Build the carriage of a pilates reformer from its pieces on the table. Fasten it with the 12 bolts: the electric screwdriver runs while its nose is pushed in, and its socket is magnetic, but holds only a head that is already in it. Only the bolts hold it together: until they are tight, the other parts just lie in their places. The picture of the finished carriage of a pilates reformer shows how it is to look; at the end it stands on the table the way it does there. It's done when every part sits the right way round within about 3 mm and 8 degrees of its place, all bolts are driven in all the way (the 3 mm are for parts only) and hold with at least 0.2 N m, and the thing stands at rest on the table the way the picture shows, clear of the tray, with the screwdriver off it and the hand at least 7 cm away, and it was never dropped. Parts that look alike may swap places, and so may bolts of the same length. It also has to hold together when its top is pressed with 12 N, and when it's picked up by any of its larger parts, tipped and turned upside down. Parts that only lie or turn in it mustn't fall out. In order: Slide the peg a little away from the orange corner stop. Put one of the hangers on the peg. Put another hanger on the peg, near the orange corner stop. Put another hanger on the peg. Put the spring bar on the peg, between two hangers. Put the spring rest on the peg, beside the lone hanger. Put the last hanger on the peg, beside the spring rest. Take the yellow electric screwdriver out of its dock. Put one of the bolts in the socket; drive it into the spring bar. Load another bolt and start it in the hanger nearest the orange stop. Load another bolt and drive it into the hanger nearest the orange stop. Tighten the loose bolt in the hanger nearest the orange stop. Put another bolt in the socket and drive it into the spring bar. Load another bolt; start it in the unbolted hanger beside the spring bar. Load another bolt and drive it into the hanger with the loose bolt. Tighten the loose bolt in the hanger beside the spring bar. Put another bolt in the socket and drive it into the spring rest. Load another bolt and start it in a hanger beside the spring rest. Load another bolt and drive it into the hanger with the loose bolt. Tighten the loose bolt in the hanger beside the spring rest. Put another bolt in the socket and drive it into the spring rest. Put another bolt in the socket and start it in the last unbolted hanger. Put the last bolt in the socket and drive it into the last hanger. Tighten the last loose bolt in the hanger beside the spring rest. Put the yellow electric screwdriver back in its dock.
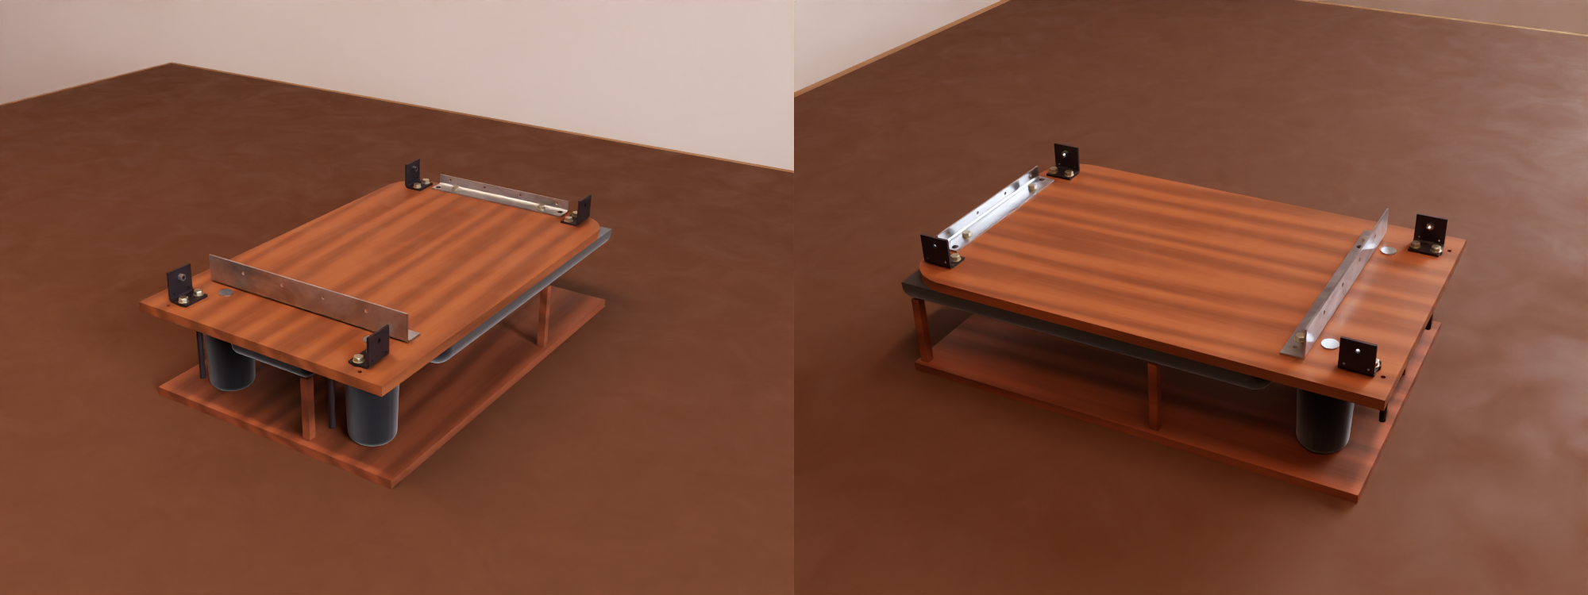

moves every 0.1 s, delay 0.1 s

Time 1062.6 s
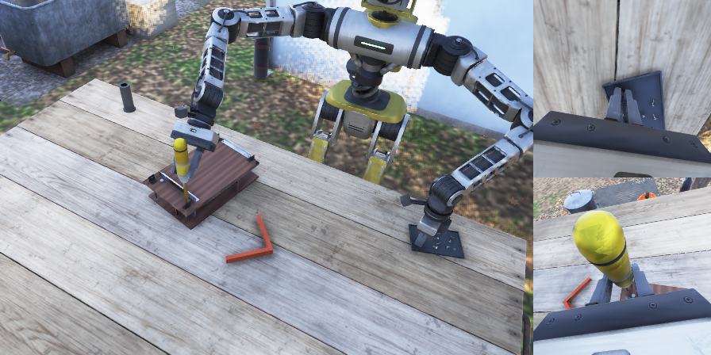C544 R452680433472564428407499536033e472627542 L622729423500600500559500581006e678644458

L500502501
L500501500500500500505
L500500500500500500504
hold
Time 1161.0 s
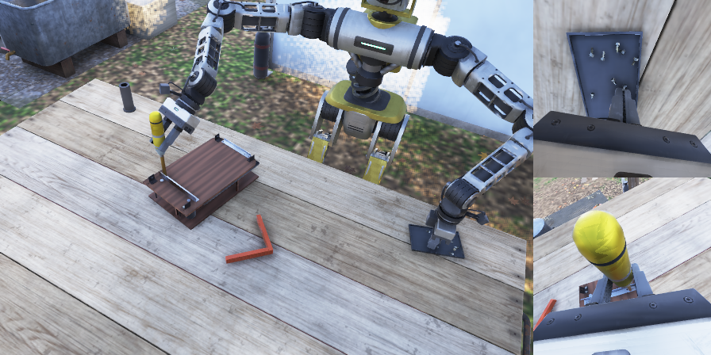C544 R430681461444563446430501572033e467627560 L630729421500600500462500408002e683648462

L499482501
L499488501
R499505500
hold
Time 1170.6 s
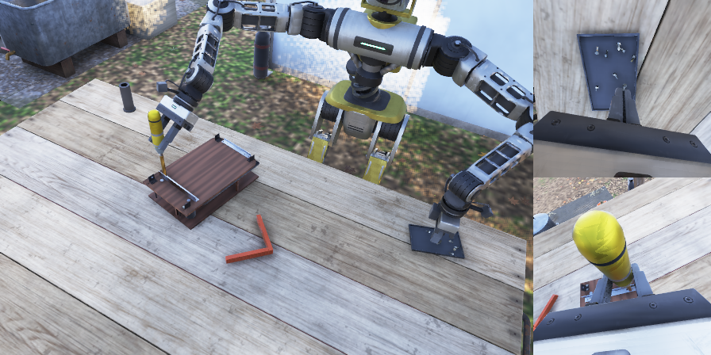C544 R430680461448564443427501568033e467627562 L630723421500600500462500408002e685646462

R501493500 L486497504499513504500
R501490500 L478494508499521507500
R501489500 L472492513498528509500
R501487500 L470492513496531510500
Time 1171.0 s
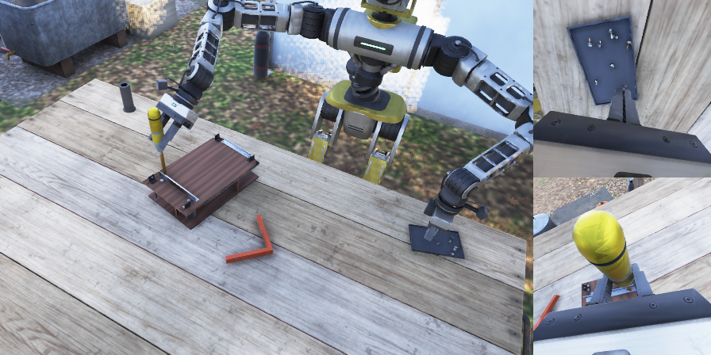C544 R430677461448564443427501568033e467626562 L623721424492600499441495420002e685646462

R501486500 L469492512495532510500
R500489500 L469490511494531510500
R501493500 L470489510493531510500
R510494498499498499500 L469489511491531510500
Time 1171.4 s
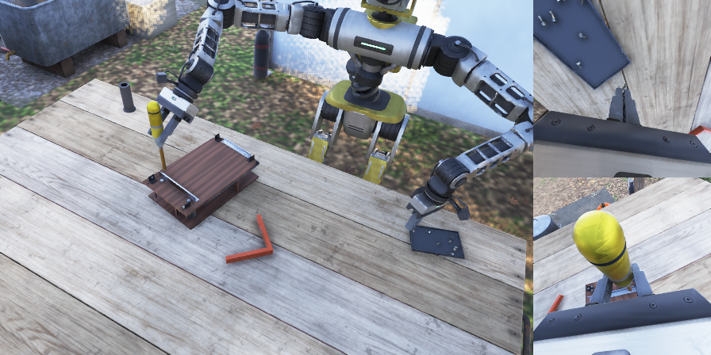C544 R430673461448564443427501568033e467625563 L609717429477597498412479457002e684646462

R522494495499494497500e501495503 L469490512490530509500
R537494493499491495500 L470491512489530509500e495501496
R549493491498488493500 L470491511488530510500
R555491491497487492500 L470491511487529510500
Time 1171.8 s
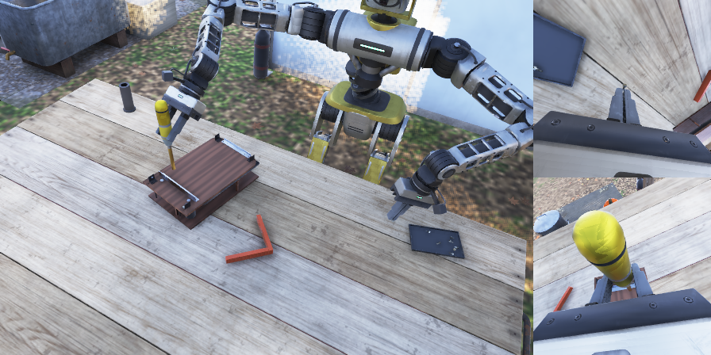C544 R443670459458566438420506560033e467623565 L595712433463593497407463505002e682647460

R557492492498486492500 L469494513486528509500
R556492490498486492500 L468492513485528509500
R555492489497486492500 L469491512484528509500
R553493490497486492500 L469491512482527509500
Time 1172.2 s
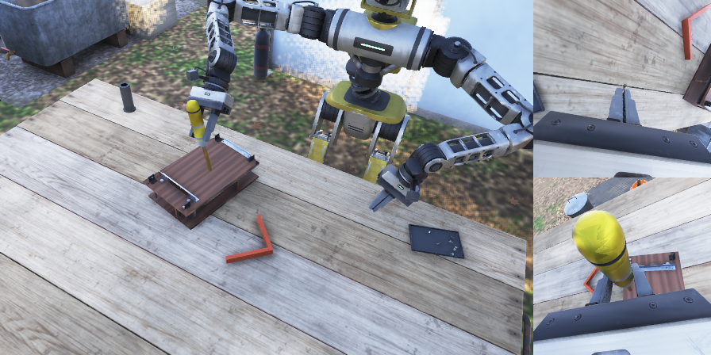C544 R467667455480567429411518542033e467623565 L581709439449586496425458551002e678650458

R551494491497486492500e501497493 L469491513481526509500
R552495491496487492500 L468490513481525509500e487502494
R553495492496487493500 L468489512480525509500
R554494493496486493500 L469489511479524509500
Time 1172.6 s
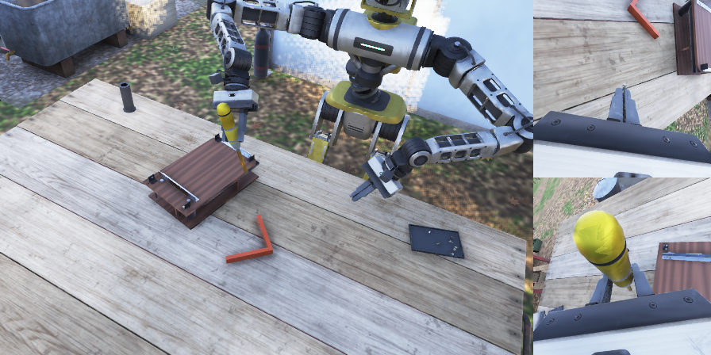C544 R490665451503565424407531522033e467622561 L567704444437577495458471586002e672651456

R555495494496486492500 L471489511478523509500
R555493493496486492500e503499483 L476490510481518507500
R555493493496487492500 L482493507486513505500
R554494492495487493500 L490496503493507503500
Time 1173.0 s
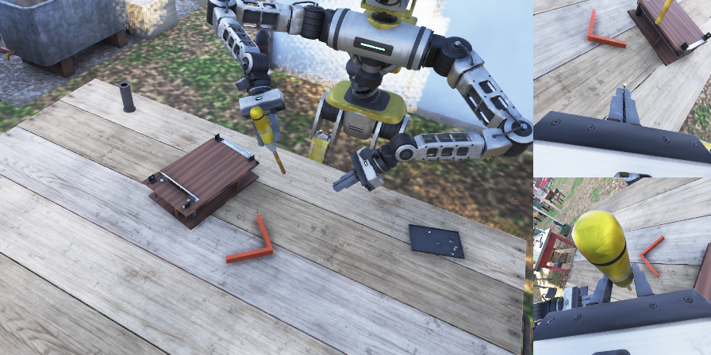C544 R511663448524560423409541503033e468622556 L556700448428569495487494599002e667653454

R550499492496487493500 L496497501
R536505494497492495500e505504481
R521511498
R512512501 L500500500
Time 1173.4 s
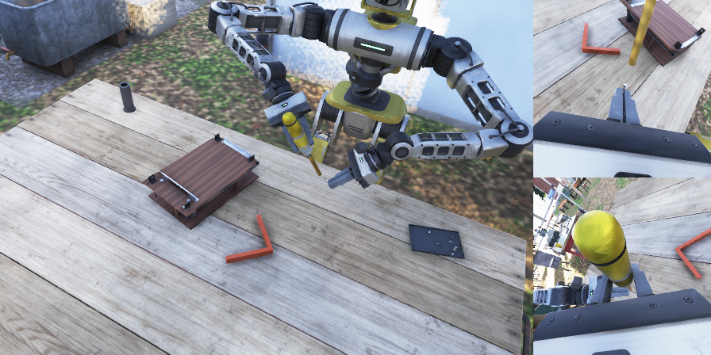C544 R533664445542552426414549485033e471624545 L553699449426567495493500600002e666653453

R508510500
R505506500
R502503501
R501501502 L500499501
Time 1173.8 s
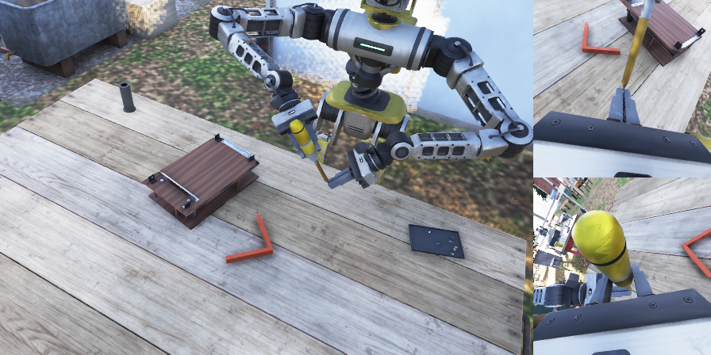C544 R536668445542552426414549486033e471627544 L553699449426567495493499600002e666653453

hold
hold
hold
L500500500
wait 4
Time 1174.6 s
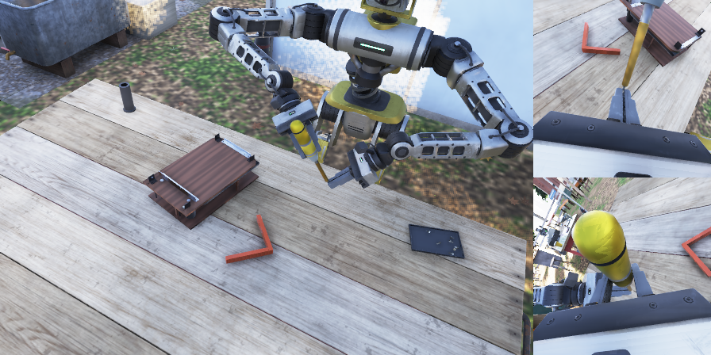C544 R536668445542552426414549486033e471627544 L553699449426567495493499600002e666653453

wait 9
L500499500
L499499501
L498498501
R500499500
L498497500
L498497500
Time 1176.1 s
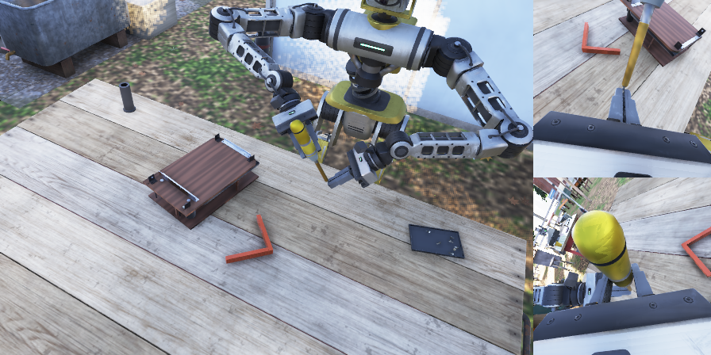C544 R536668445542552426414549486033e471627544 L553699449426567495493499600002e665653453

L498496500
L498496500
L497494500
L496492500
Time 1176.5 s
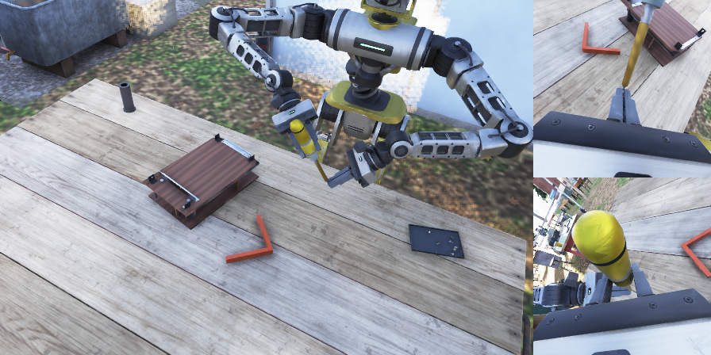C544 R536667445542552425414549486033e471627544 L553698449426568495493499600002e665653453

L495491501
L495490501
L494491501
L495493500
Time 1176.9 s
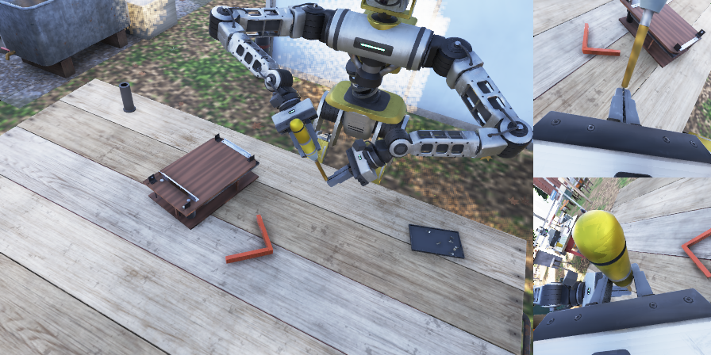C544 R536667445542551425414549485033e471626544 L552697449427568495493499600002e664652453

hold
hold
L498496500
L499499500e500498500
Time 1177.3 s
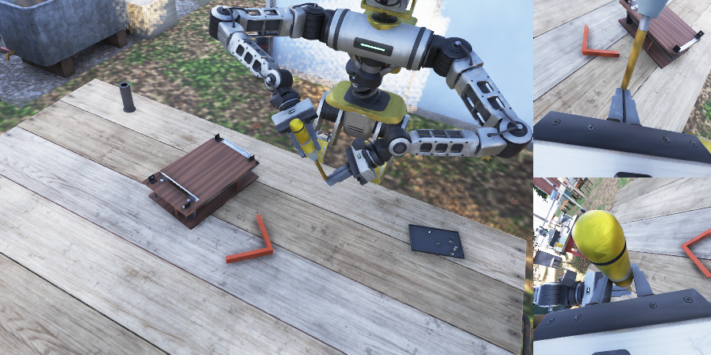C544 R536667445542551425414549485033e471627544 L551696449427568495493499600002e664652452

L500501500
L501501500
L501501500
hold
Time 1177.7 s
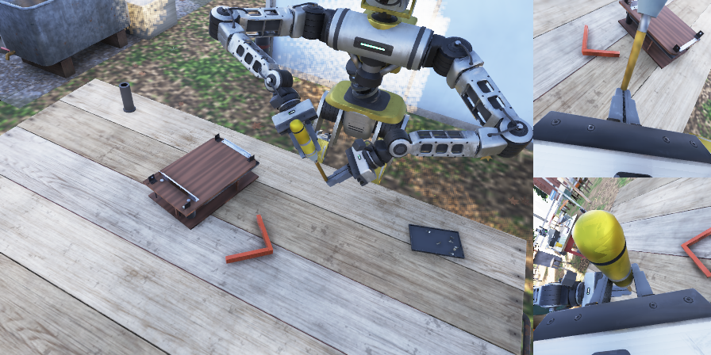C544 R536668445542552425414549486033e471627544 L552697449426567495493499600002e664652453

hold
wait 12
L499500500500500500515
L499500500500500500507
L500500500
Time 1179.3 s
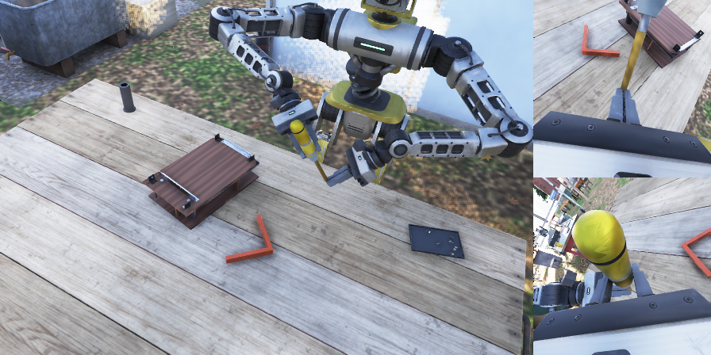C544 R536668445542552426414549486033e471627544 L551697449426567495493500600017e664652453

hold
hold
hold
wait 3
L503499500
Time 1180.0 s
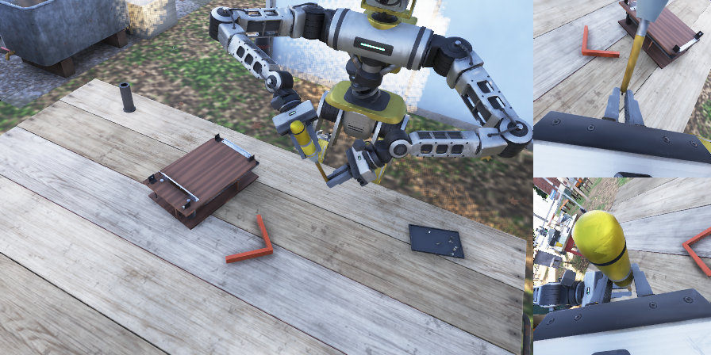C544 R536668445542552426414549486033e471627544 L551697449426567495493499600010e664652453

L506496501
L508493501
R499499501 L507493501
R491500501501502501500 L509497498504496499500
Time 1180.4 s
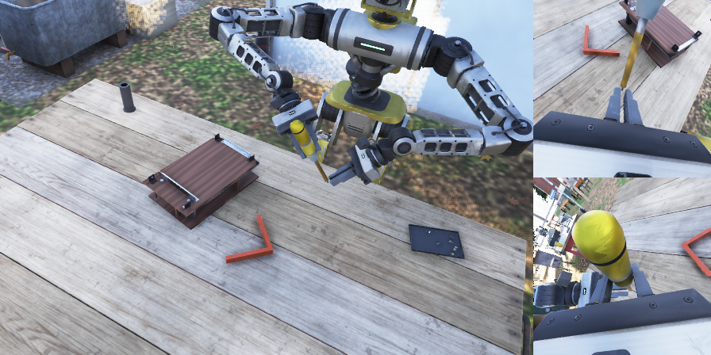C544 R536668445542552425414549486033e471627544 L554695449426567495493499600008e667650453

R478500502502504503500 L512501495511490497500
R464500503503508504500 L519505491519482495500
R455500505504511506500 L527507488524475493500
R450500505504512507500e496493519 L532508488526472492500
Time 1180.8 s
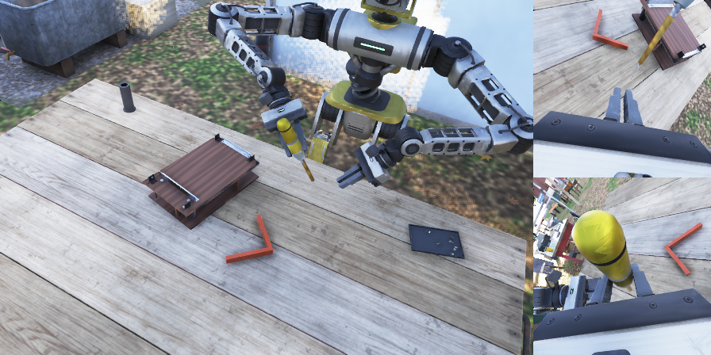C544 R522668446530557424410544498033e469625550 L563697445432573495467476591008e672650455

R448500504504513507500 L532507490525471492500e516492506
R446499504504513507500 L532507490524470492500
R444498504504513507500 L531507490523469492500
R443497505503513507500 L532509490522468491500
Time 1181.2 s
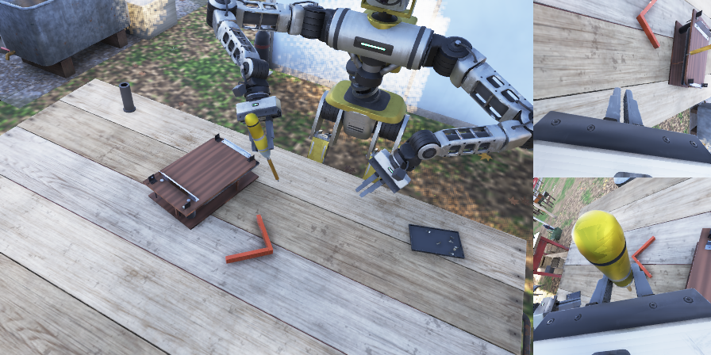C544 R501668448512564424408535515033e468623555 L575700441442581495433455559008e677647457

R443495505503513507500 L532508490521467491500
R444496506503513507500e500496508 L531508489520467491500
R445499506503513507500 L530508488519466491500e508495504
R446501505503513507500 L531507488517465491500
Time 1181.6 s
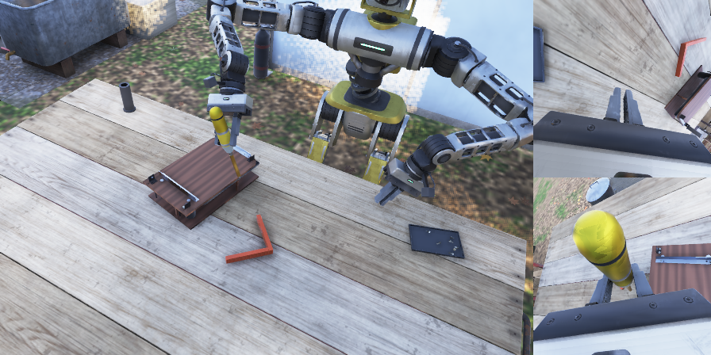C544 R473667450487568427410523537033e468622561 L591704436457590497410456496008e683645461

R446500506503513507500 L531506489515465491500
R446500508503513508500 L531508490514464491500
R446499509502513508500 L530508489513463492500
R447499509502513508500 L531508489512463491500
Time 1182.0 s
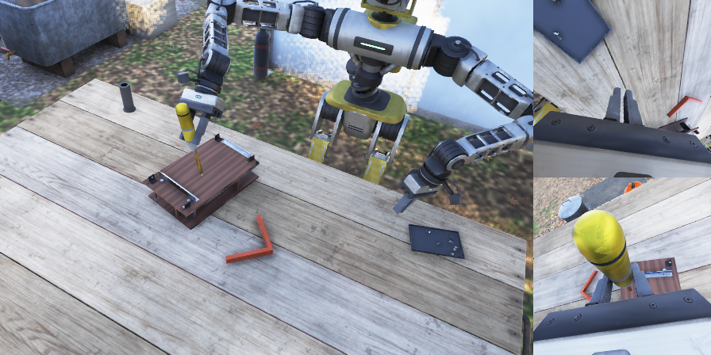C544 R449668453466568435417511555033e467622560 L605707432470595497424474441008e686644463

R448499508502513508500e501499493 L531508490511463491500
R452502506502513507500 L531508490509462491500
R457505505501512507500 L532508490508462491500
R472511503501507505500 L532507489506462491500
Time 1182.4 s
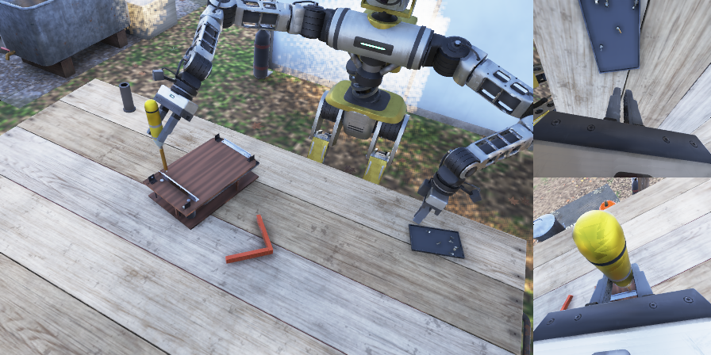C544 R430669456449566444428503569033e468622558 L617710428483598498460492409008e688643464

R489515501500502502500 L531506489505462490500
R498514501 L528507490504463491500e501497499
R500510501e500501499 L526510492502466492500
R500506501 L519516495501478494500e499503500
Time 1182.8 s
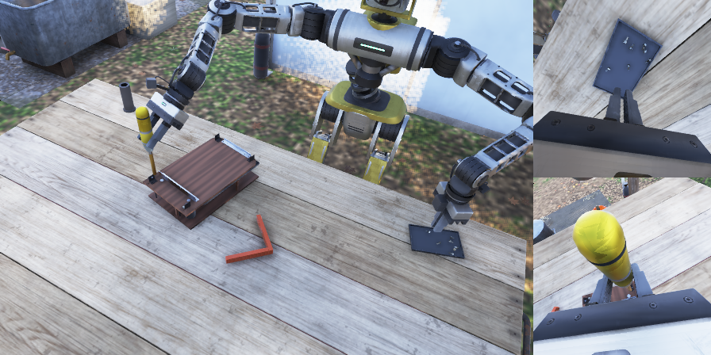C544 R424676457445564447430500572033e468626555 L631714423498600500521500402008e689642465

R501501500 L510524498500492497500
L503525499
L501518500500500500500
L500511500
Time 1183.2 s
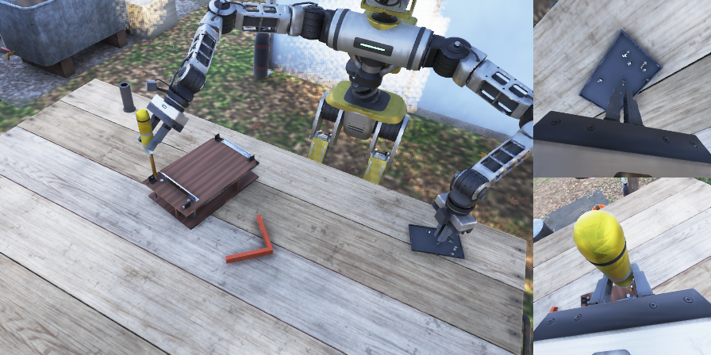C544 R424676456445564446430500572033e468625555 L634723423501600500529500404008e688645464

L500505500
L499502500
hold
L500500500
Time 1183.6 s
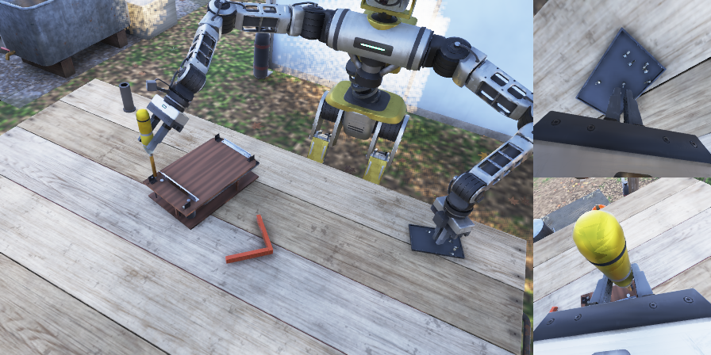C544 R424676457445564446430500572033e468625555 L634725423501600500529500404008e687646464

hold
hold
hold
hold
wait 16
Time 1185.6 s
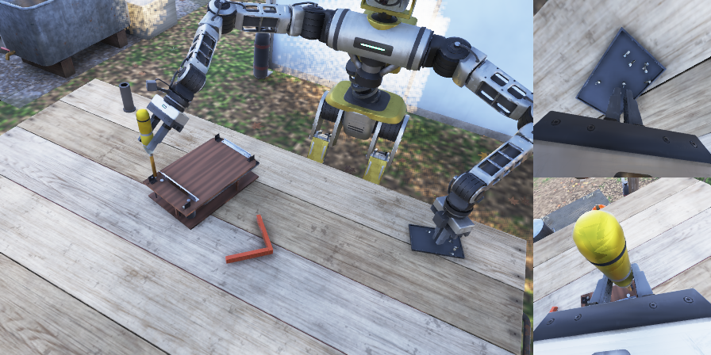C544 R424676456445564446430500572033e468625555 L634725423501600500528500404008e687646464

hold
hold
hold
hold
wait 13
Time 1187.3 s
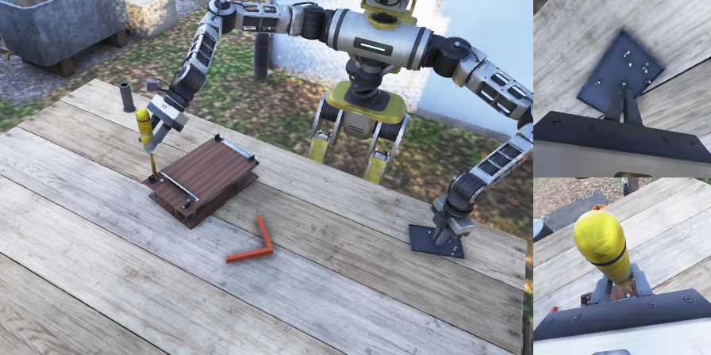C544 R424676456445564446430500572033e468625555 L634725423501600500528500404008e687646464

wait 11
R501500500
R501502500
R500503500
R500502499
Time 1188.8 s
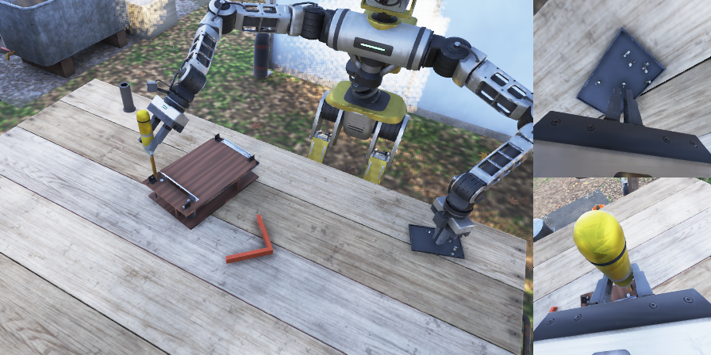C544 R424677456445564446430500572033e468626555 L634725423501600500528500404008e687646464

R500501499
R500500500
R500500500
hold
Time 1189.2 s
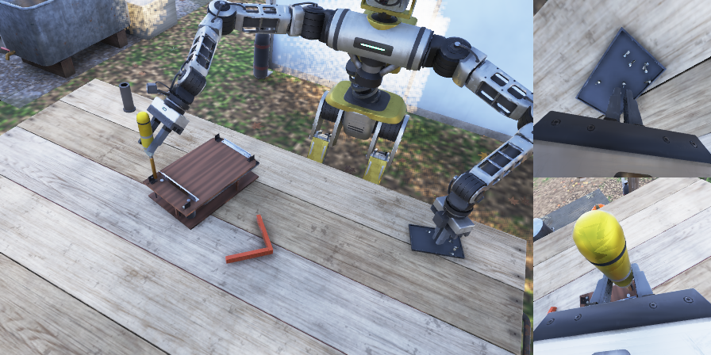C544 R424678456445564446430500572033e468626554 L634725423501600500528500404008e687646464

R501500500
hold
R501501501
hold
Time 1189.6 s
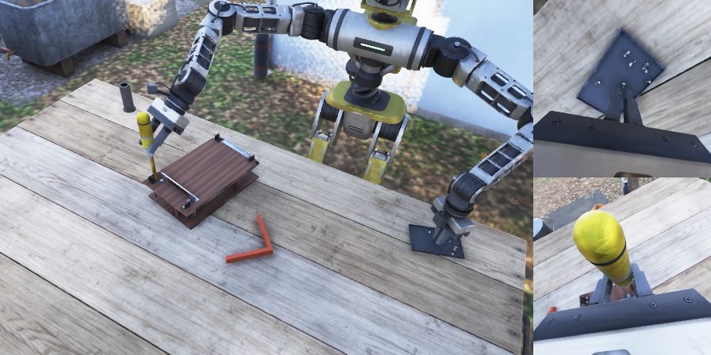C544 R424678456445564446430500572033e468626554 L634725423501600500528500404008e687646464

R500502501
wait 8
R500501500
R500500500
R500499500
R499498500
hold
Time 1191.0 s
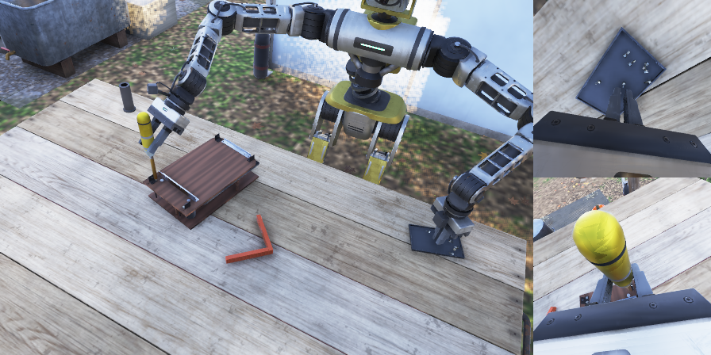C544 R424678456445564446430500572033e468626554 L634725423501600500528500404008e687646464

R499498500
R500499500
hold
R500500499
R500501500
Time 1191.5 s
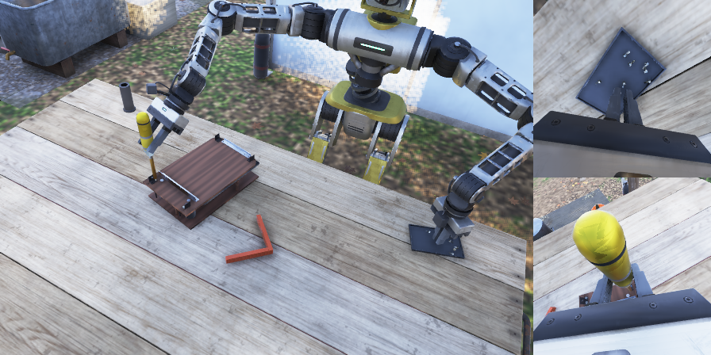C544 R424678456445564446430500572033e468626554 L634725423501600500528500404008e687646464

R500501500
R500500501
hold
hold
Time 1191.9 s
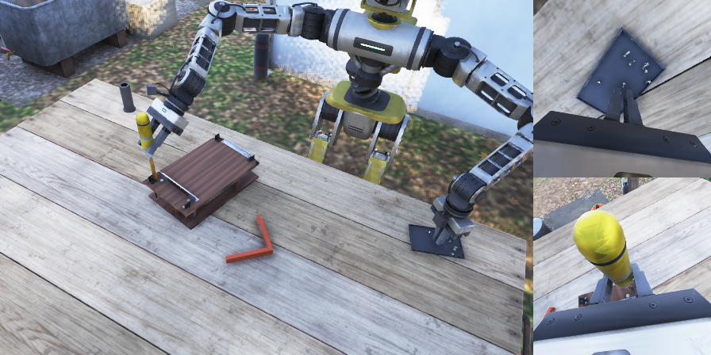C544 R424679456445564446430500572033e468627554 L634725423501600500528500404008e687646464

R501499500
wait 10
R500499500
R500500500
hold
R501500500
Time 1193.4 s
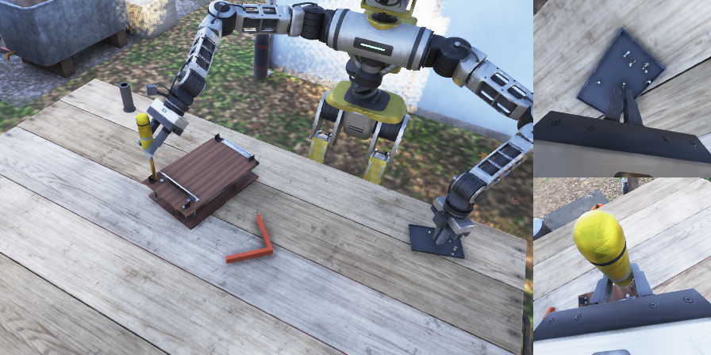C544 R424679456445564446430500572033e468627554 L634725423501600500528500404008e687646464

R501501500
hold
hold
hold
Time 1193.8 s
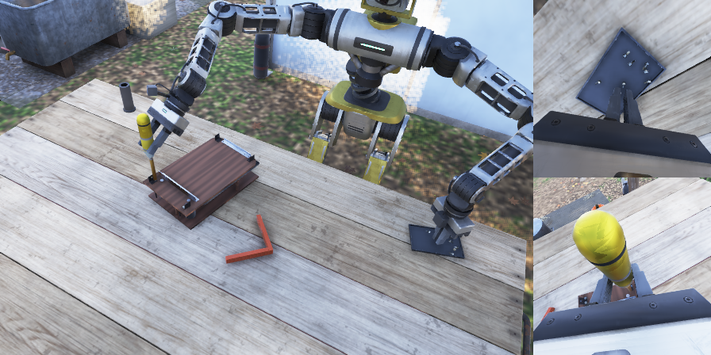C544 R424679456445564446430500572033e468627554 L634725423501600500528500404008e687646464

hold
hold
hold
hold
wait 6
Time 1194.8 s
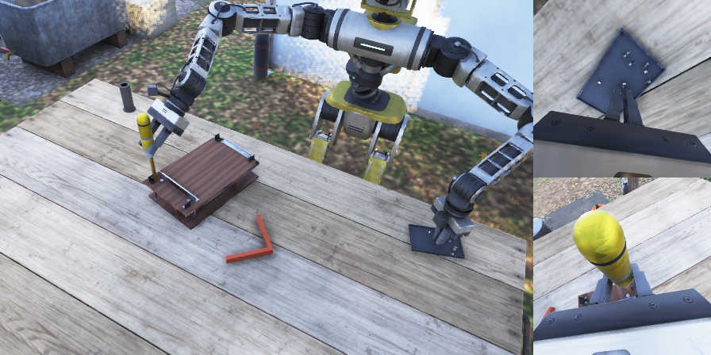C544 R424679456445564446430500572033e468627554 L634725423501600500528500404008e687646464

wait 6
R500500500
R500499499
hold
hold
hold
hold
R500500500
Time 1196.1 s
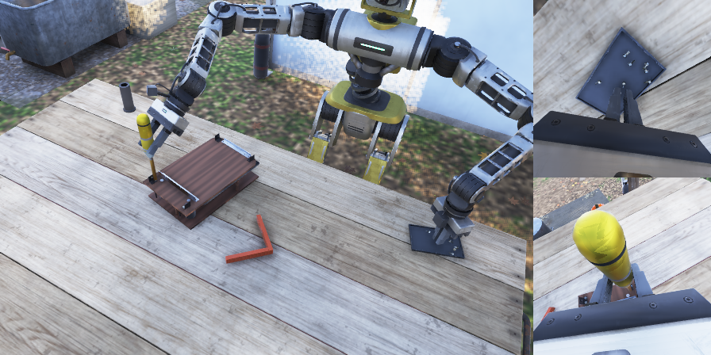C544 R424679456445564447430500572033e468627554 L634725423501600500528500404008e687646464

hold
R500500500
hold
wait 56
R500501500 L500502500500499500500
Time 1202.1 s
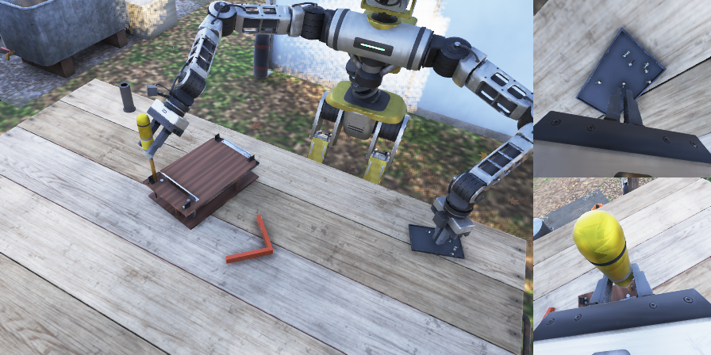C544 R424680456445564446430500572033e468627554 L634725423501600500528500404008e687646464

R500502500 L500506499499496501500
R500503500 L499509499499495501500
R500505500 L499506499
R500506500 L499504500500499500500
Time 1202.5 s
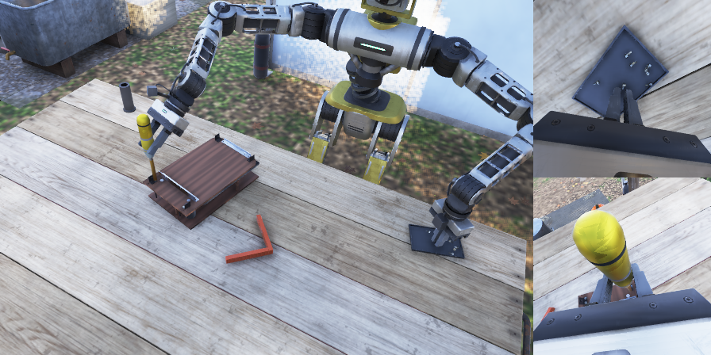C544 R424680456445564446430500572033e468627554 L633728422500600499533499406008e687647464

L499503500
L499504500
L499504500
L500503500
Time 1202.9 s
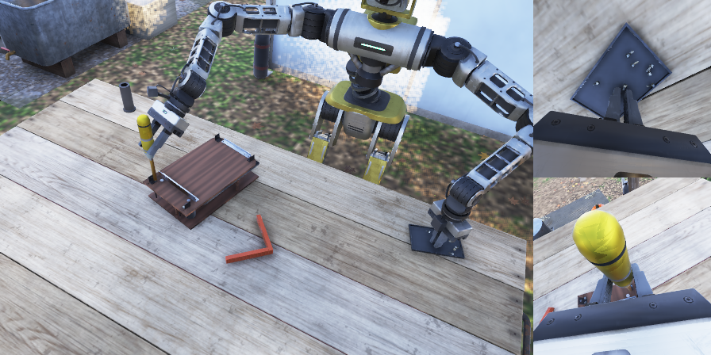C544 R424680456445564446430500572033e468627554 L633729423500600499534499406008e686648464

L500503500
hold
R500504500
R500503500
